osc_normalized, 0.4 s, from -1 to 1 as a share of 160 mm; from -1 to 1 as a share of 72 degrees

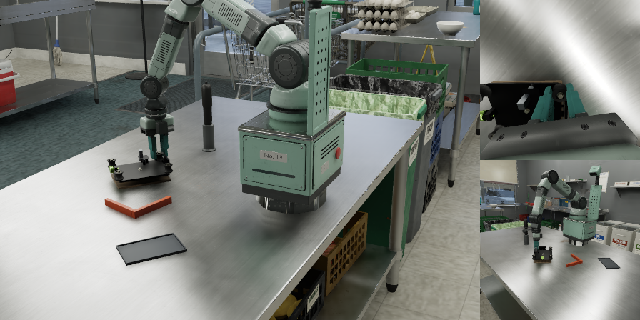R 474 -38 51, 0 0 -100, -51 -86 0, 27. Camera -629 1469 713, 44 -83 -35, -88 -47 -2

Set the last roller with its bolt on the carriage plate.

[-0.001, 0.000, 0.018, 0.000, 0.000, 0.000, 0.11]
